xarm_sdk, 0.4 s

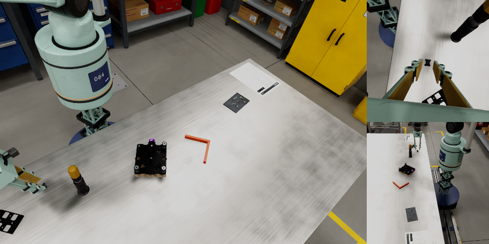R 223 -508 54, 11 29 -95, 93 -36 0, 40. Base. Camera 876 -629 1011, -26 59 -76, 86 50 9
arm.set_servo_cartesian([223.1, -508.0, 54.1, 179.9, -17.9, 68.9])
arm.set_gripper_position(192)
base.move(0.0, 0.0, 0.0)

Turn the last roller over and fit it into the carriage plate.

arm.set_servo_cartesian([224.9, -506.6, 47.4, 179.9, -17.9, 69.3])
base.move(0.0, -0.1, 0.0)
